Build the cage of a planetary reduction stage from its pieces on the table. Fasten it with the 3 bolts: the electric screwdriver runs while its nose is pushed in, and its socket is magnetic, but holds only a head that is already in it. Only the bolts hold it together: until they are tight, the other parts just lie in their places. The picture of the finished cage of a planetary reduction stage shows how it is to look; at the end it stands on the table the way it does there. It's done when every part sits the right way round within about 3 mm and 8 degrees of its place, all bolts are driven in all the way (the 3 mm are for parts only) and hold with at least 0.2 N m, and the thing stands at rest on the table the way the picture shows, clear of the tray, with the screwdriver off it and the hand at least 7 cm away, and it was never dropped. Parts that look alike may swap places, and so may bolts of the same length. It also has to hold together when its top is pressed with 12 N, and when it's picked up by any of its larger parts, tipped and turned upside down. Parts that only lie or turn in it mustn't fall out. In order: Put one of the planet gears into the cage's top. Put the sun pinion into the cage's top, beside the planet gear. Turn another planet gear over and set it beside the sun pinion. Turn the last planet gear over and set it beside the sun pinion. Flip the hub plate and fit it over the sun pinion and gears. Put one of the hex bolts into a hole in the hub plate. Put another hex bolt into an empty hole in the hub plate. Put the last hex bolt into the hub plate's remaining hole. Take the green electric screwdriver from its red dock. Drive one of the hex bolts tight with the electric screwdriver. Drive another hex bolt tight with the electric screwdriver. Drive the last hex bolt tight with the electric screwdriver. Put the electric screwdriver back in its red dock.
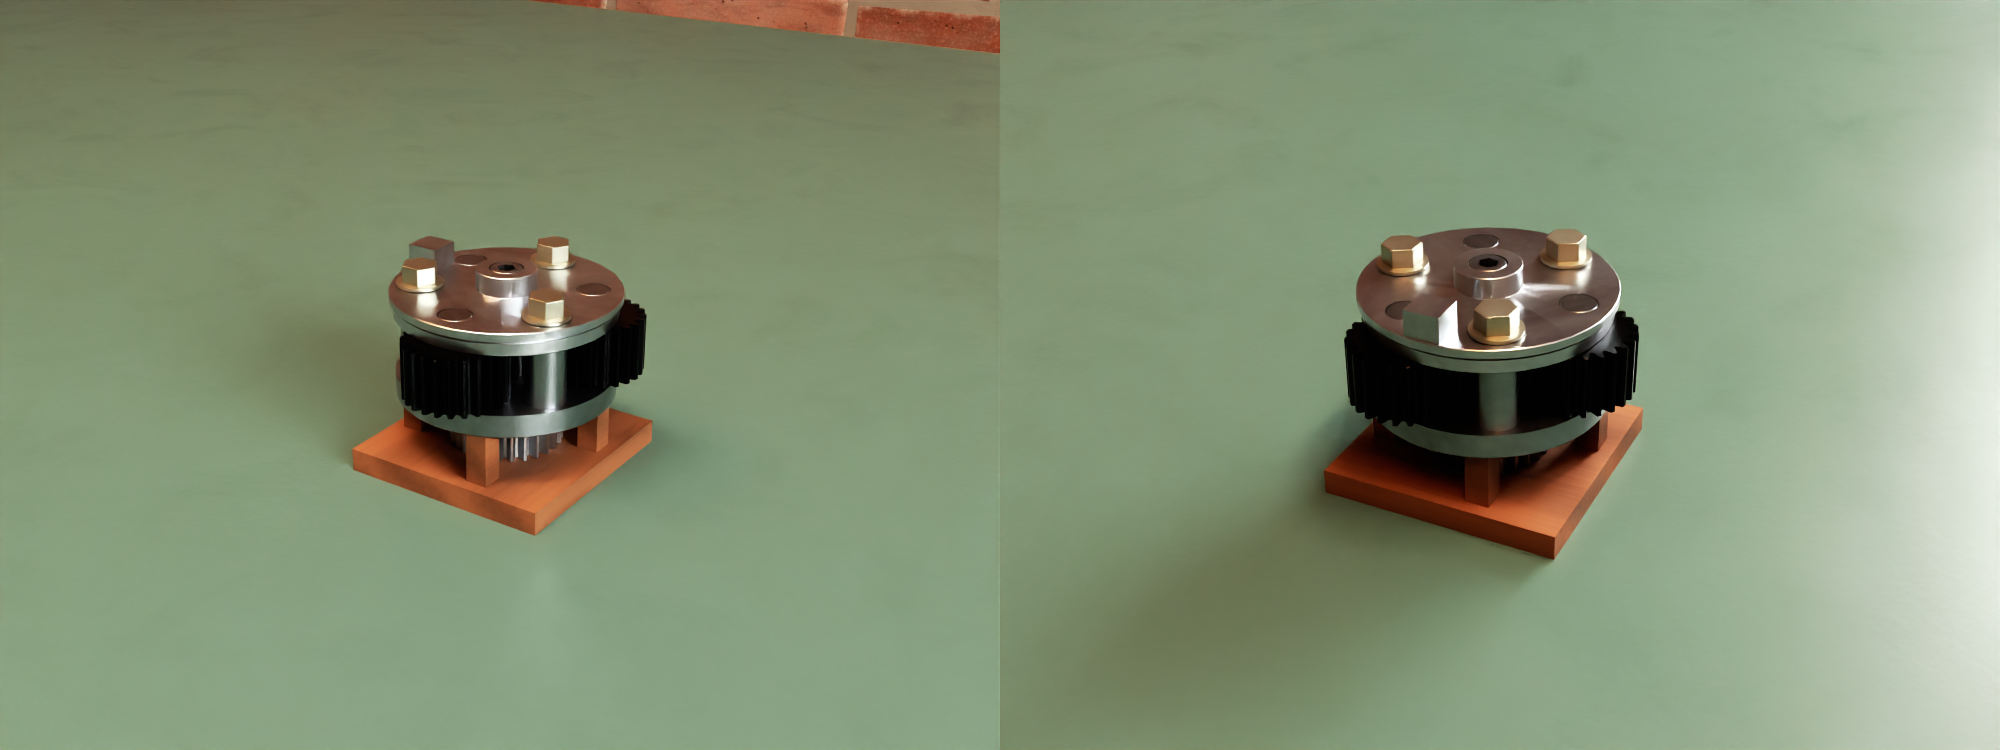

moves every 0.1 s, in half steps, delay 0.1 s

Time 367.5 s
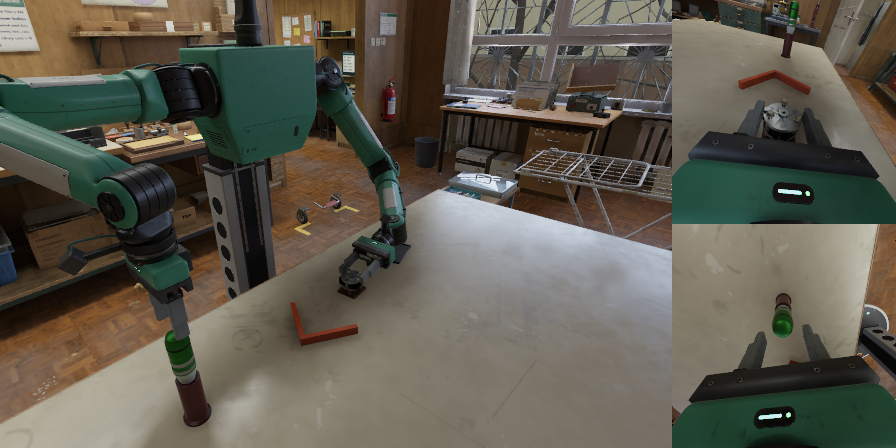C527 R431600362500600499427500569054e349523400 L504638450438519424422500563056e539612585

R502540500500500498500e515498492
R502548502
R502552502
R499554504e515520490
R499552504
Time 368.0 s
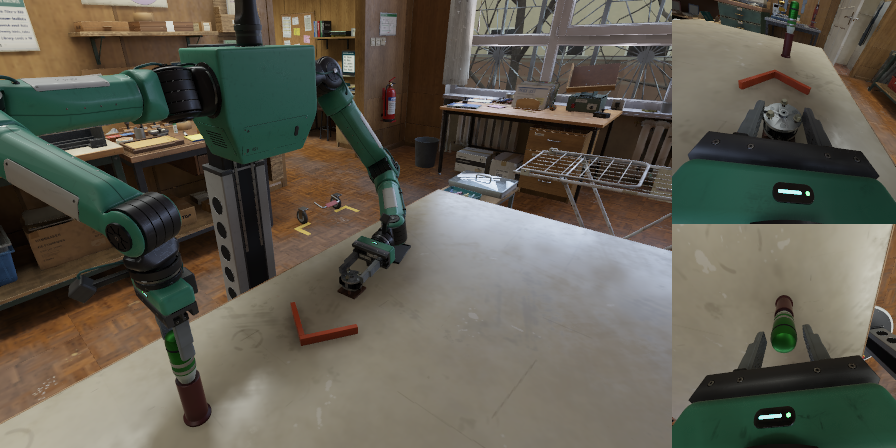C527 R431611361501600500427501569054e352524398 L504638450438519424422500563056e539612584

R498542502
R500526502
R500510502
hold
R500498502
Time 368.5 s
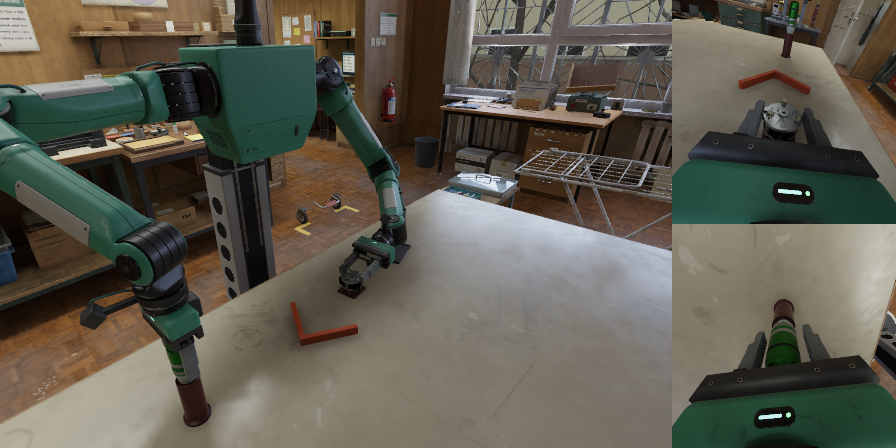C527 R431621361501600500427501569054e354527397 L504638450438519424422500563056e539612585

R499498504500500500460
R500498502500500500460
R500496502500500500460
R497498504500500500490
R499496504500500500490
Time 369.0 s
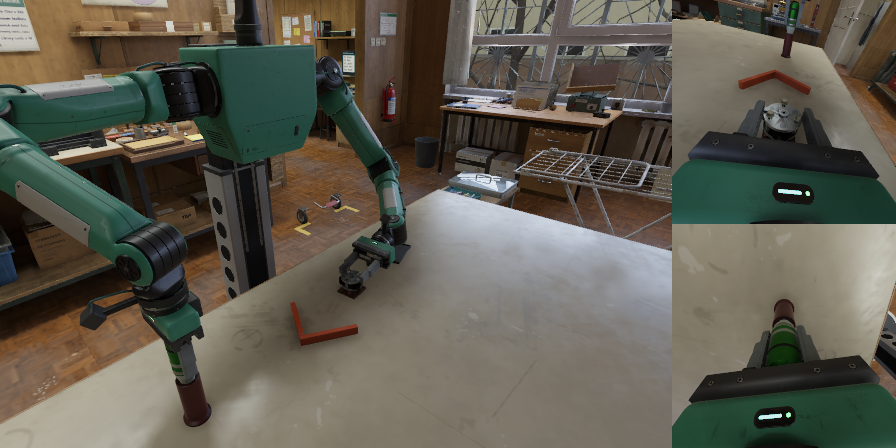C527 R431621361501600500427501569037e354527397 L504638450438519424422500563056e539612584

R499490504500500502490
R499480504
R500464502500500500500
R500450502
R502440500
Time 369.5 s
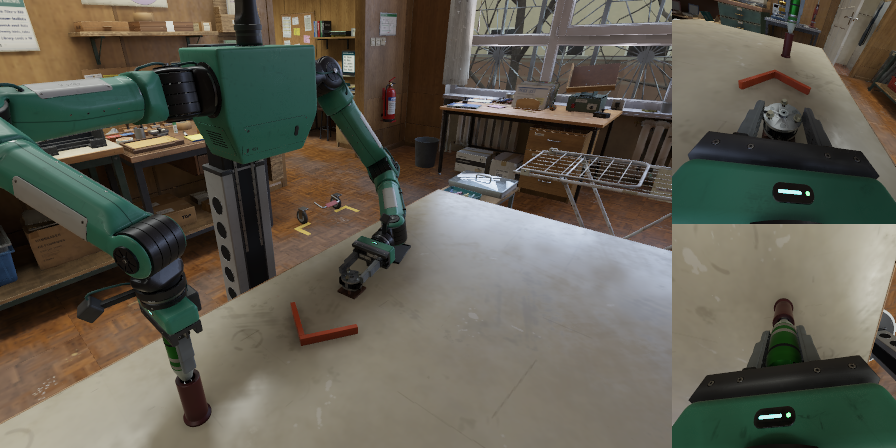C527 R431615361500600500427500569037e352526398 L504638450438519424422500563056e539612585

R502436500
R502432500
R500434502
R500438502
R499444504
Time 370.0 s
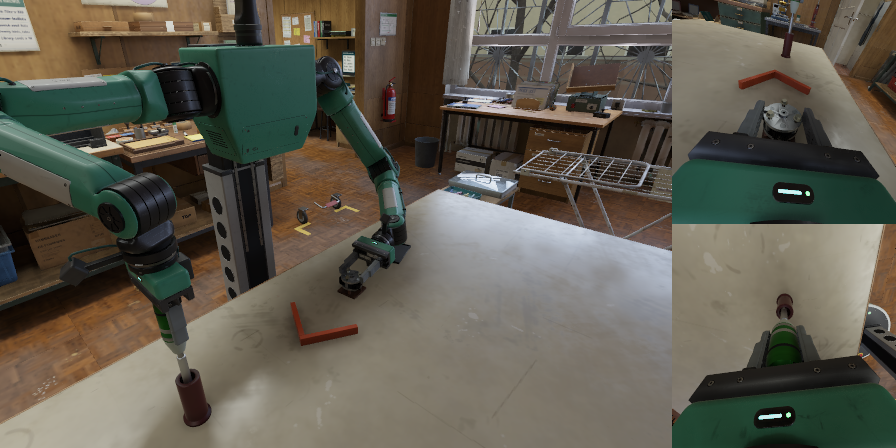C527 R431600361500600500427500569037e349524400 L504638450438519424422500563056e539612585

R499454504
R499468504
R499480504
hold
hold
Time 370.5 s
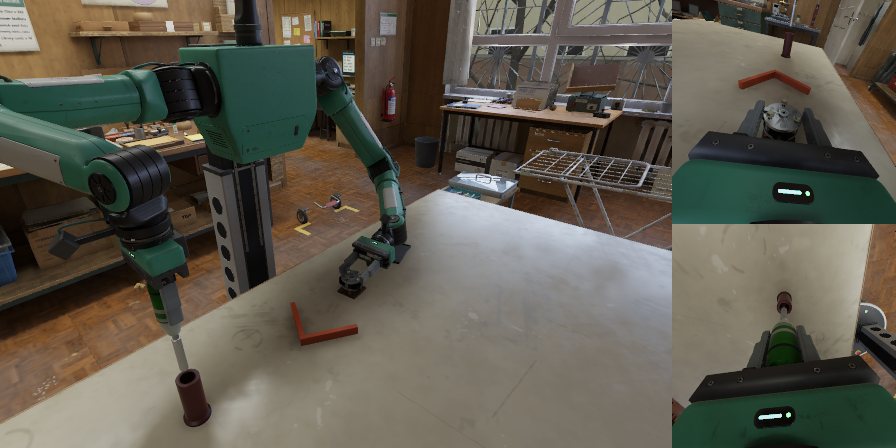C527 R431593361500600500427500569037e348523401 L504638450438519424422500563056e539612585

hold
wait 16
R503496506500498500500
R510496513500494500500
R523496527498486500500e515490492
R538494547498476500500
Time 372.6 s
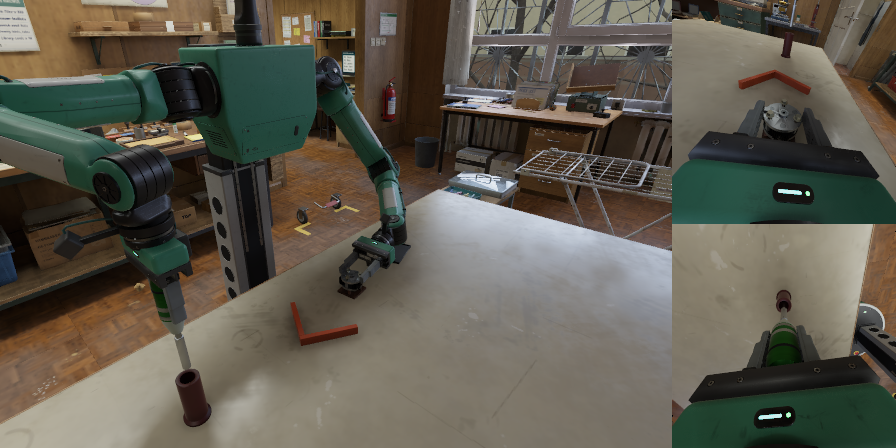C527 R433593363500600500424500565037e349523400 L504638450438519424422500563056e539612585

R552496563500468500500
R561500575500462500500
R562500577500460500500e543488480
R564498579500460498500
R564498581500460498500
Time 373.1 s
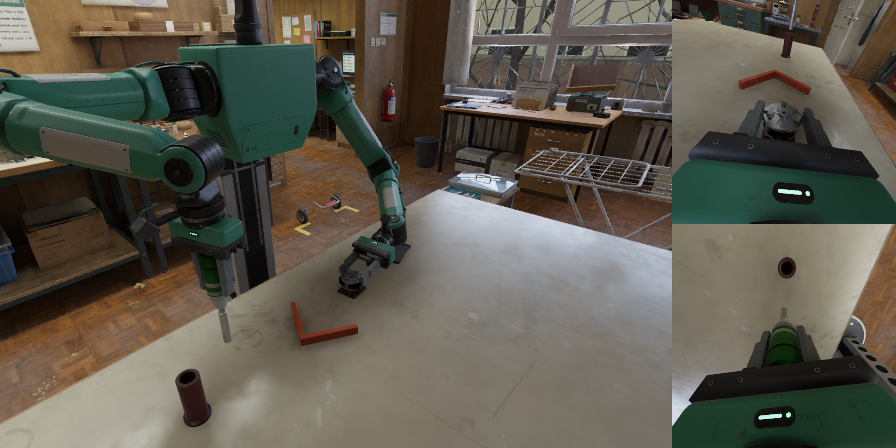C527 R448594381501600499407501537037e358520396 L504638450438519424422499563056e539612584

R567500586500456500500e564484476
R567500586498456500500
R567500584498458500500
R563502583500458500500
R565502585500456500500e587486481
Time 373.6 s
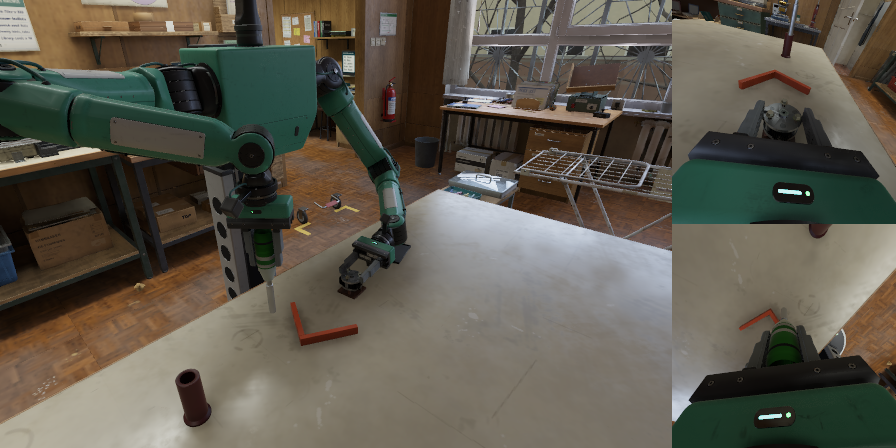C527 R464595401501600499400501504037e372518391 L504638450438519424422500563056e539612585

R567502588500456498500
R567500584500458498500
R567500584500460500500e602492493
R566500579500460500500
R565502583500458500500
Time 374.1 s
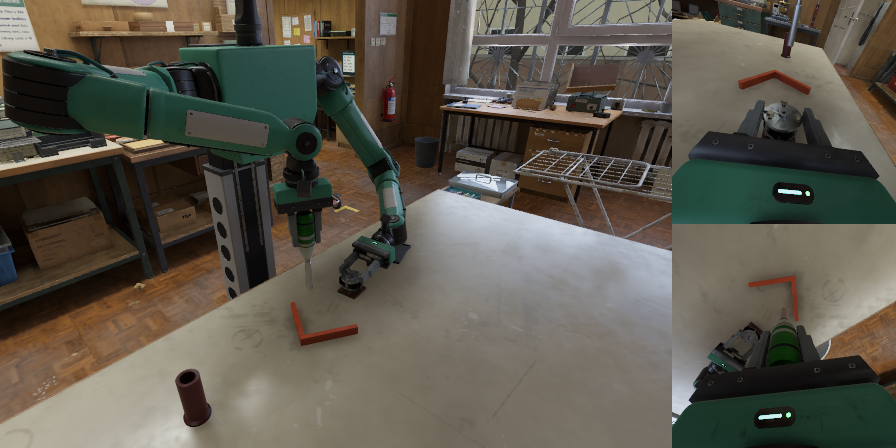C527 R483596424501600499408501462037e401515388 L504638450438519424422500563056e539612584

R567502584500458500500e608498510
R565500583500458498500
R558504578500462498500
R544510562500470498500
R532518545500476500500e560510516
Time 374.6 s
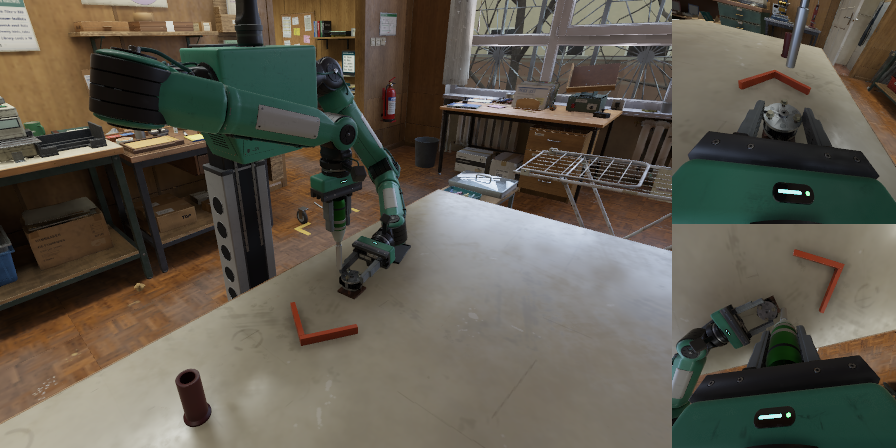C527 R497598443501600499425501434037e422515391 L504638450438519424422499563056e539612584

R523524527500484500500
R510530513
R501526504
R500518500
R500508500
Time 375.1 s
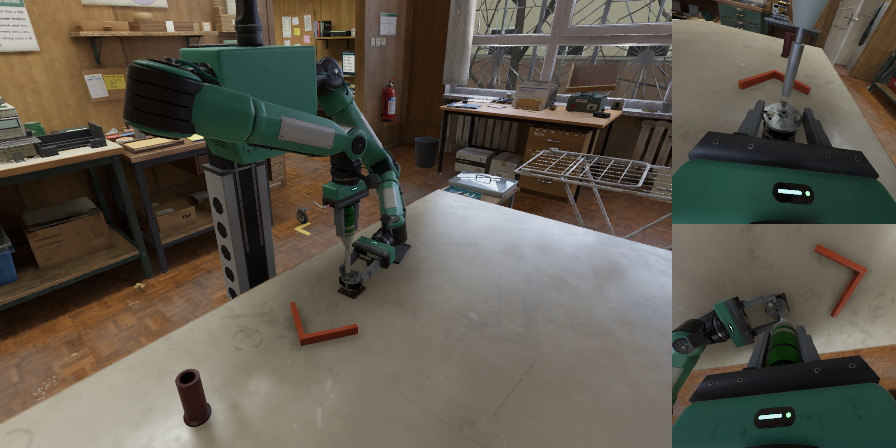C527 R502606448501600500431501428037e432519394 L504638450438519424422500563056e539612585

hold
R498498502
hold
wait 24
R496496499
R496498499
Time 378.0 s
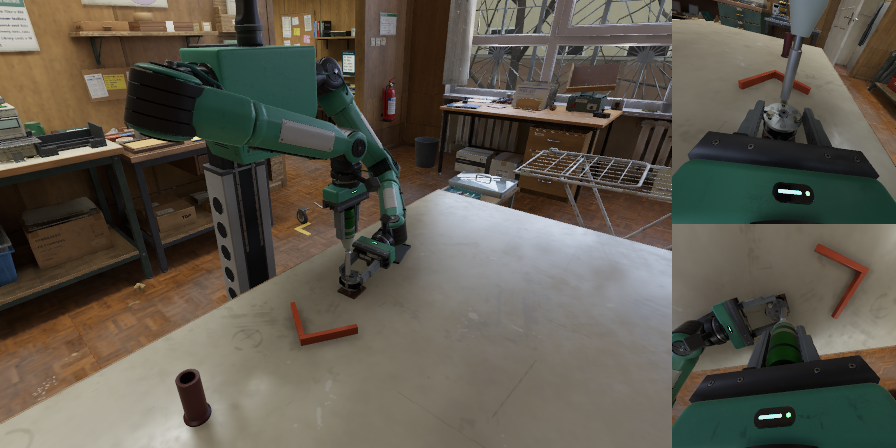C527 R501606448501600500431501428037e432520394 L504638450438519424422500563056e539612584

R496500499
R496500499
hold
hold
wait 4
R498500502
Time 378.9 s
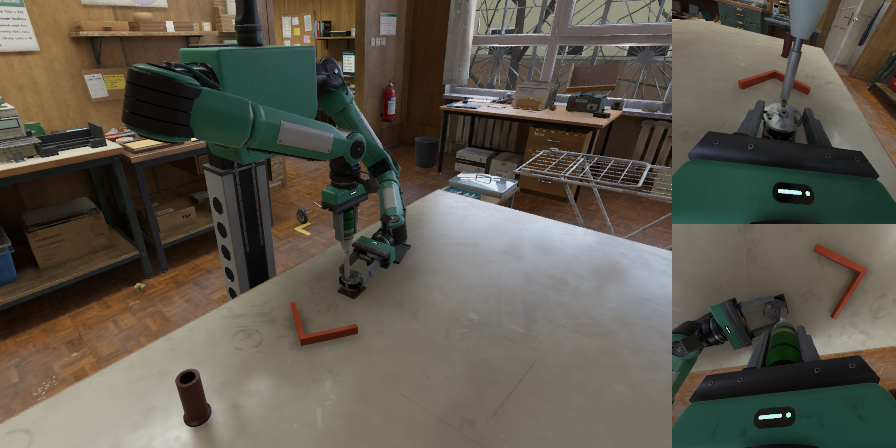C527 R501607447501600500431501428037e431520394 L504638450438519424422500563056e539612584

R498506502
R500510502
R500510502
R500512502
hold
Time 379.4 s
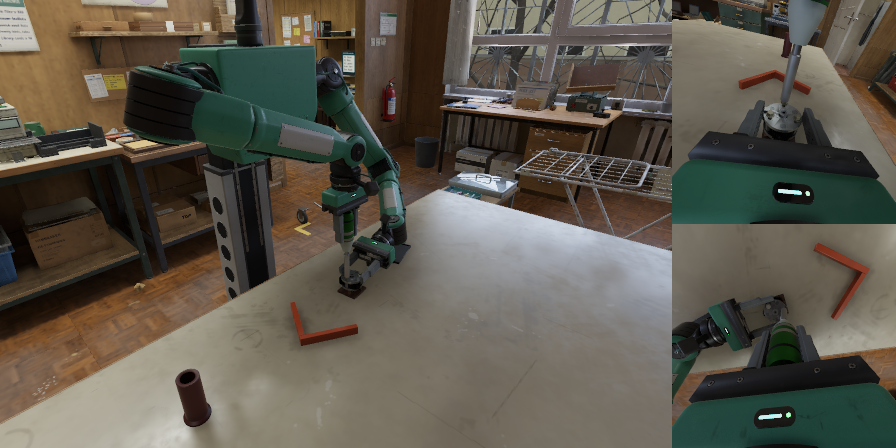C527 R501609447501600499431500428037e432521394 L504638450438519424422500563056e539612584

hold
R498506500502500498500
R496508499
hold
R500506502
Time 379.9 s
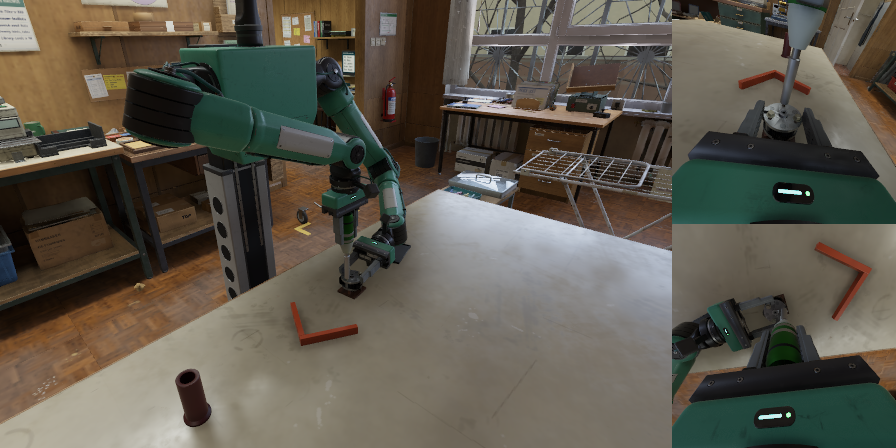C527 R501609447501600501431501428037e431522394 L504638450438519424422500563056e539612584

hold
R498508502
R498508502
hold
hold
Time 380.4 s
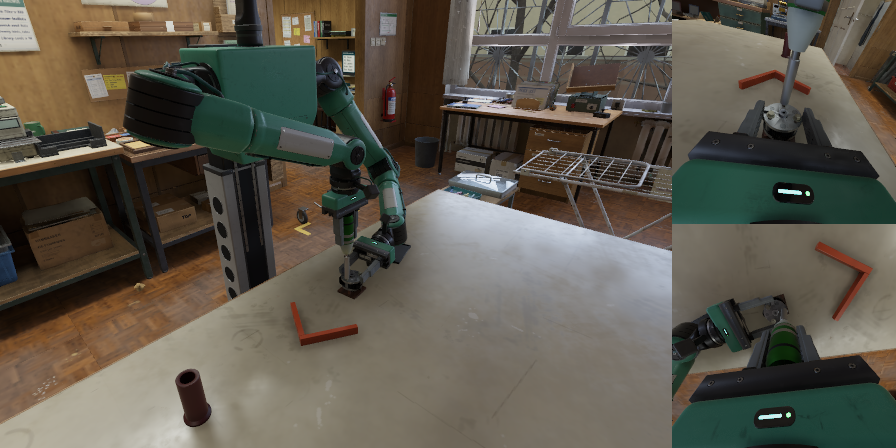C527 R501610447501600500431501428037e432522394 L504638450438519424422500563056e539612584

R498508502
hold
R498508502
R498508502
hold
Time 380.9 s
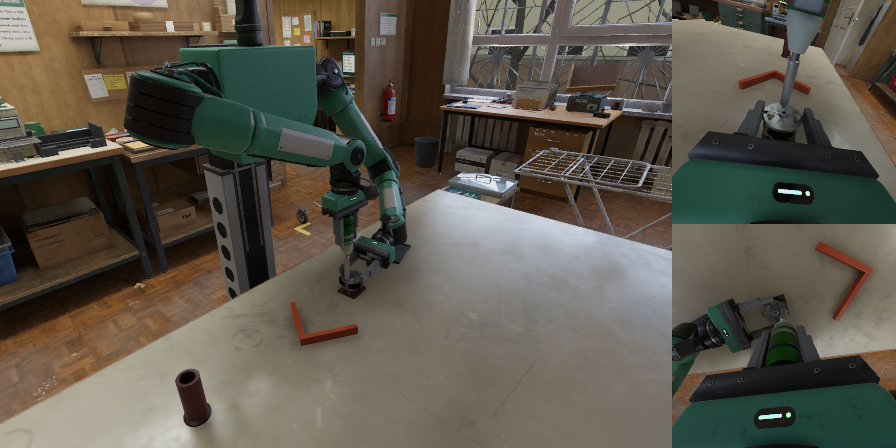C527 R501610447501600500431501428037e432523394 L504638450438519424422500563056e539612584

R498508502
hold
R498510502
hold
hold
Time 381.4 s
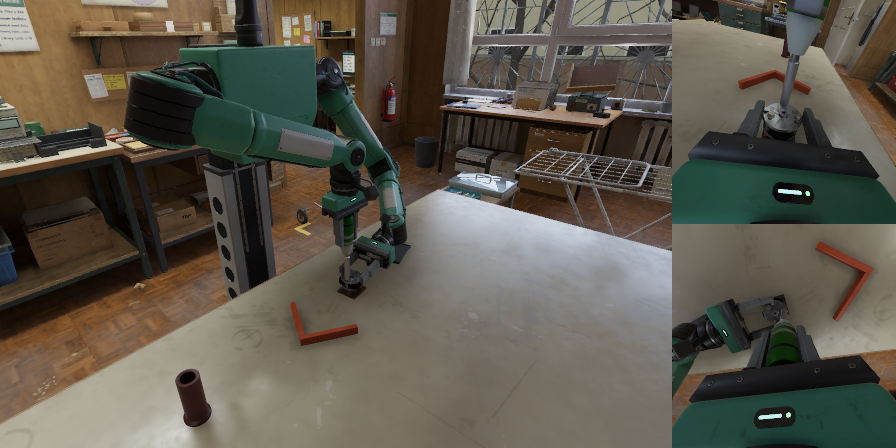C527 R501611447501600500431501428037e432523394 L504638450438519424422500563056e539612584

hold
hold
R498508502
R498508502
R498508502
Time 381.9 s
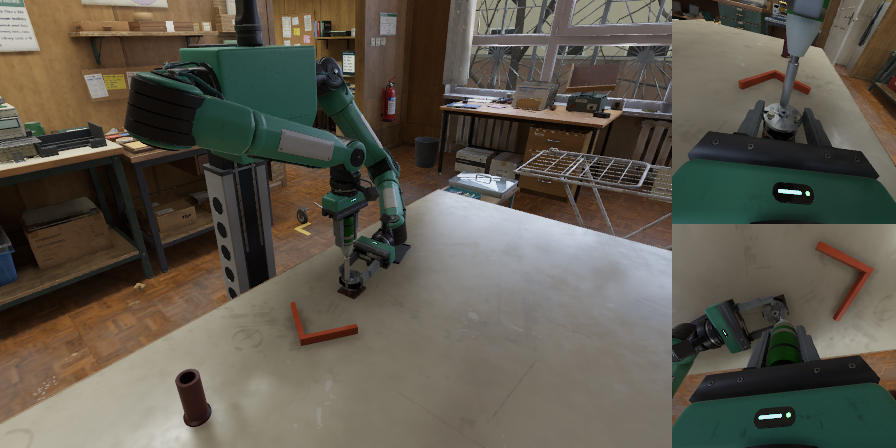C527 R501611447501600500431501428037e432523394 L504638450438519424422500563056e539612584

R498510502
hold
hold
hold
hold
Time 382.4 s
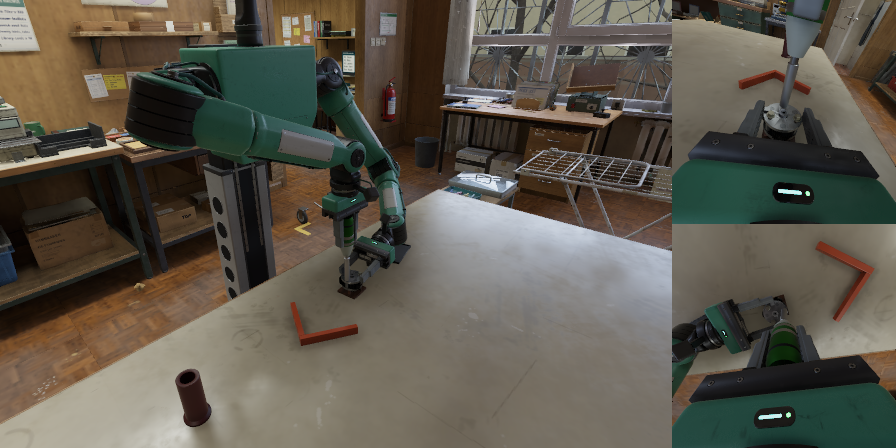C527 R501611447501600500431501428037e432523394 L504638450438519424422500563056e539612584

R498508502
hold
hold
hold
hold
hold
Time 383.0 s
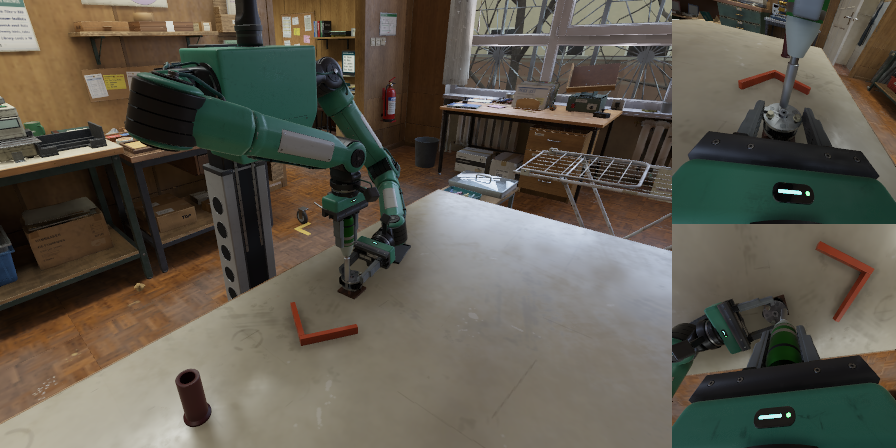C527 R501611447501600500431501428037e432523394 L504638450438519424422500563056e539612584

Re446704499
hold
hold
hold
hold
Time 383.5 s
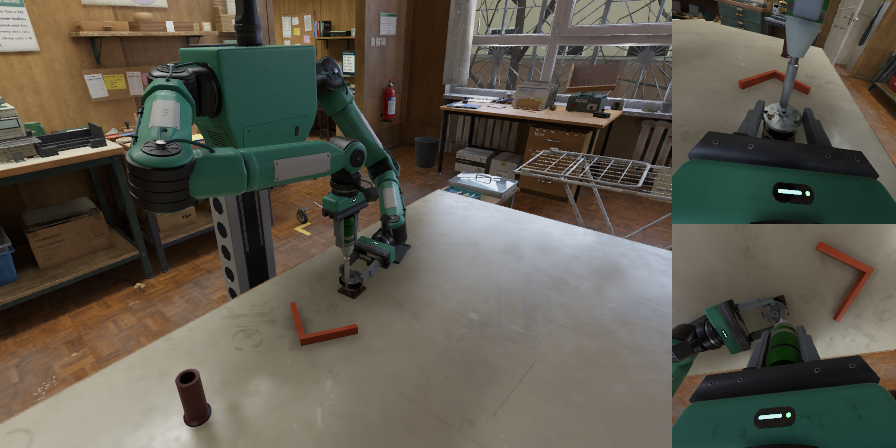C527 R501612447502600501431501428037e425548393 L504638450438519424422500563056e539612585

hold
hold
hold
R498508502
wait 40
R498506502
R498498502
R500486502
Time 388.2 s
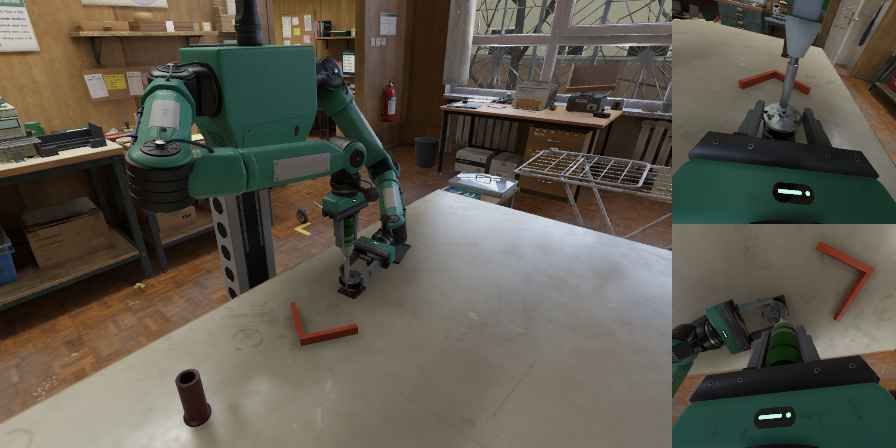C527 R501611447501600500431501428037e425548393 L504638450438519424422500563056e539612584

R499478504
R501472506
R501470520
R504480533
R505490541
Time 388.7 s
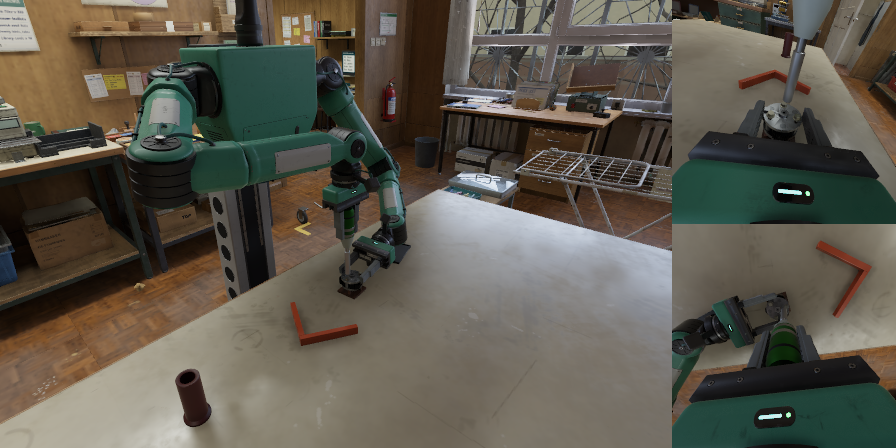C527 R502606451501600500431501428037e428546394 L504638450438519424422500563056e539612585

R503496539
R501498526
R500500514
hold
hold
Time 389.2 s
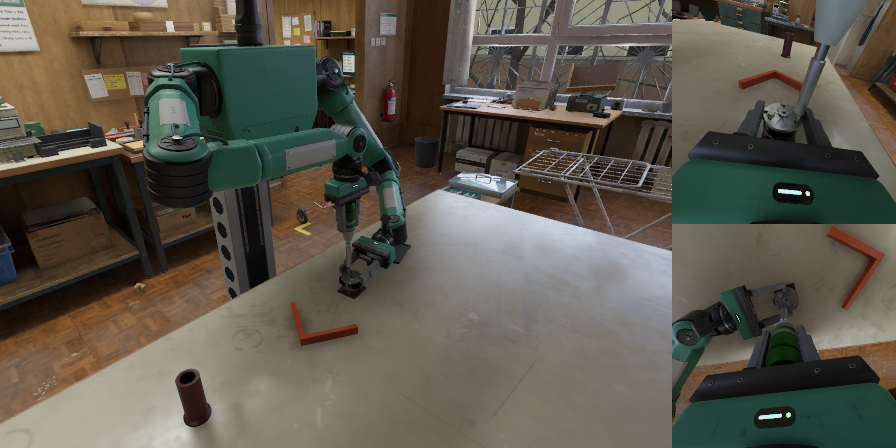C527 R502606456501600500431501428037e432547395 L504638450438519424422500563056e539612585

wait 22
R498498502
R498504500
R498510500500500502500
R498512500
R500510502
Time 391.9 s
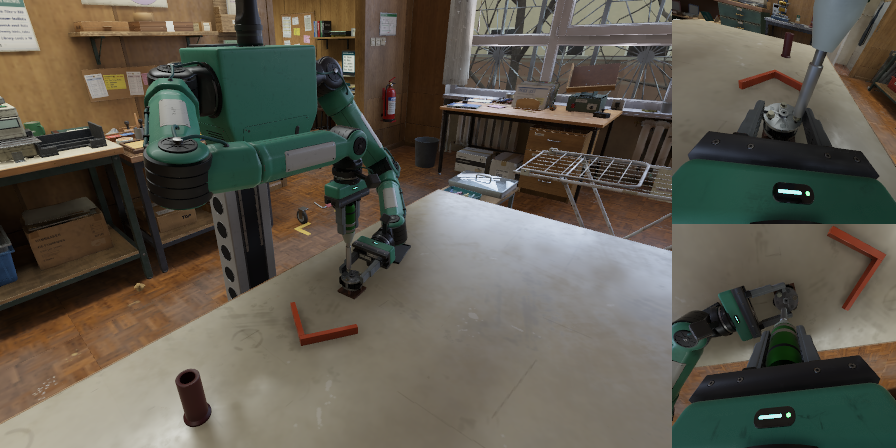C527 R502608456501600501431501428037e432548395 L504638450438519424422500563056e539612584

R498510502
R498506502
R498506502
R498506502
R498508502
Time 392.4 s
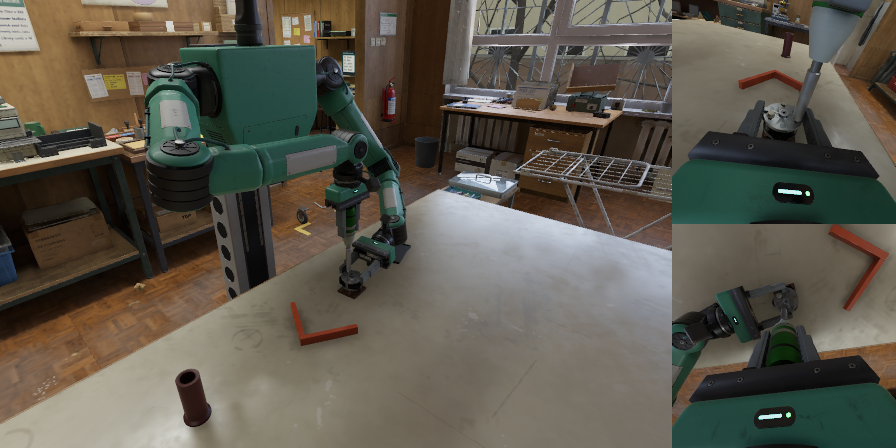C527 R502609456501600500431501428037e432549396 L504638450438519424422500563056e539612584

hold
hold
R498508500
hold
R498508502
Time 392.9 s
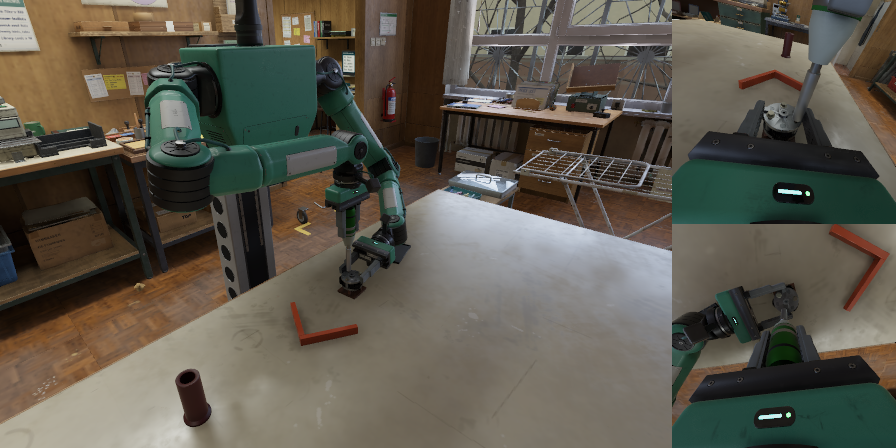C527 R503610456501600500431501428037e432549396 L504638450438519424422500563056e539612584

R498508502
hold
hold
R498508500
hold
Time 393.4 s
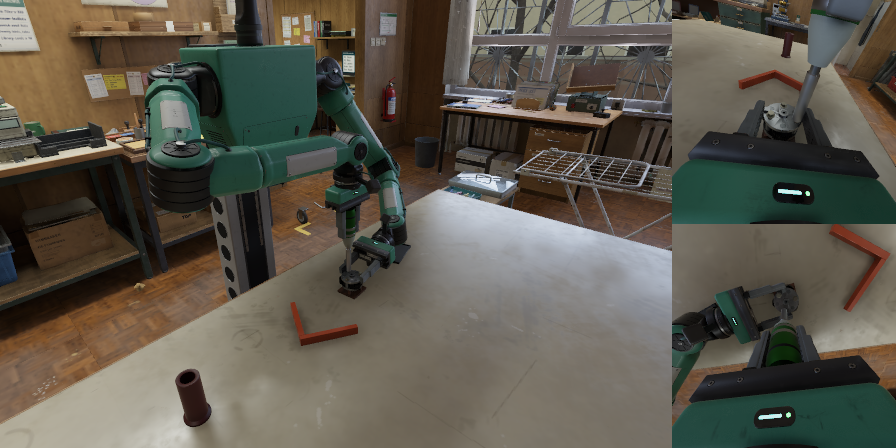C527 R503610456501600500431501428037e432549396 L504638450438519424422500563056e539612584

R498508502
R498508502
R498510502
hold
hold
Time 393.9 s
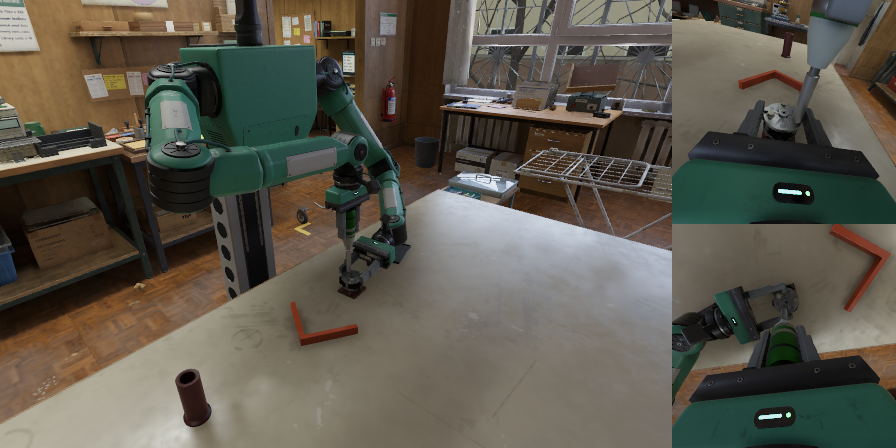C527 R503611456501600500431501428037e432549396 L504638450438519424422500563056e539612584

hold
hold
hold
R498508500
hold
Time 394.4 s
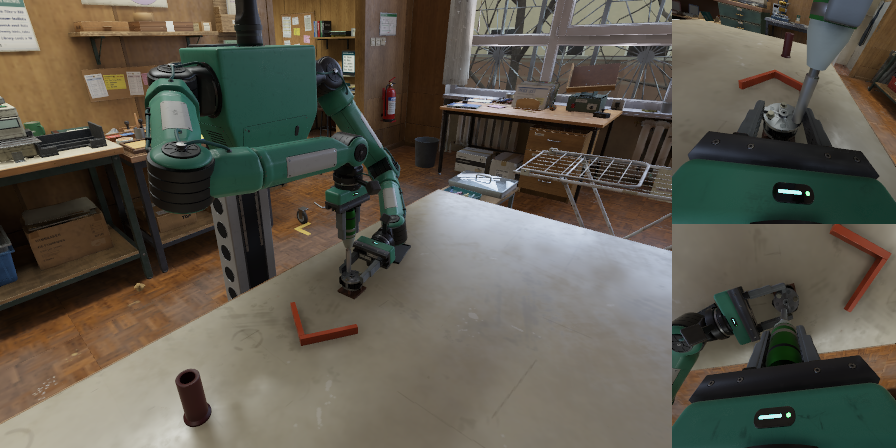C527 R503611456501600500431501428037e432550396 L504638450438519424422500563056e539612584

R498508502
R498508502
R498510502
hold
hold
